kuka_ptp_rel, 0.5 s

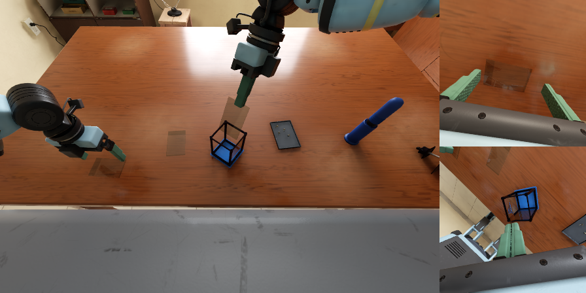R joints 136 22 -110 85 -47 77 0, 490 -50 970, -33 26 -91, 73 -55 -42, 0. L joints 115 71 -104 118 82 -74 44, 420 349 815, 0 -3 -100, -7 -100 3, 110. Torso joints 392. Base. Head 0 60. Camera 186 0 1279, 50 0 -87, 0 -100 0

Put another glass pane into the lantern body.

R: PTP_REL {A1 -0.03, A2 -0.03, A3 -0.01, A4 0.03, A5 -0.04, A6 -0.07, A7 0.04}
L: PTP_REL {A1 -0.33, A2 0.45, A3 -0.21, A4 0.13, A5 -1.17, A6 -0.25, A7 0.00}
